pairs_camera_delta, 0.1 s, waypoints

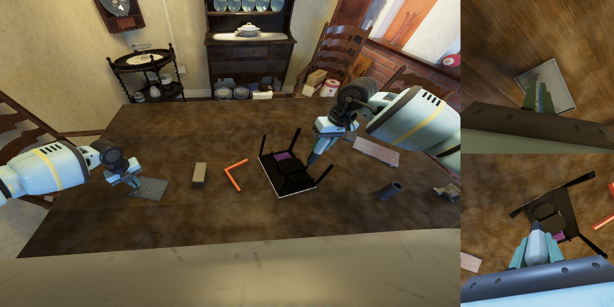R 332 -24 564, 0 64 77, -100 5 -4, 33. L -407 129 662, 0 65 76, 78 -48 41, 8. Base. Camera 630, 0 -64 -77

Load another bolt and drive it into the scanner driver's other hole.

R: position x=+0 y=+1 z=+2 rotation rx=+0.0 ry=-0.1 rz=+0.1 grip=-10 | L: position x=+0 y=+0 z=+0 rotation rx=+0.1 ry=-0.1 rz=-0.5 grip=+1 | base forward=+0 left=+0 turn_left=+0.0
